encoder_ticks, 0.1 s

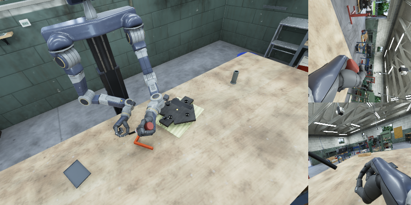R joints -34 0 -16 76 -83 -90 158, 451 -130 113, 87 -15 -46, 6 -91 40, 0, tips 18 39 105, 19 51 108, 7 45 62, -10 43 56, -22 42 51. L joints -4 28 -17 70 90 -30 52, 622 -84 336, 16 -89 43, -86 9 51, 0, tips 36 -65 103, 19 -35 72, 6 -34 72, -9 -29 68, -20 -28 67. Torso joints 650. Base. Camera 1006 -148 829, -67 30 -68, 50 86 -12
1657,2043,1871,2907,1108,1019,3844,0,18,39,105,19,51,108,7,45,62,-10,43,56,-22,42,51,2005,2372,1853,2846,3075,1704,2644,0,36,-65,103,19,-35,72,6,-34,72,-9,-29,68,-20,-28,67,650,0,0,2048

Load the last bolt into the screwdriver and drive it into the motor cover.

1661,2070,1875,2936,1131,1035,3820,0,18,43,103,20,48,106,7,44,63,-10,43,55,-21,41,51,2007,2372,1850,2848,3066,1704,2654,0,34,-74,97,21,-43,53,5,-44,54,-10,-42,49,-22,-39,49,650,0,0,2048
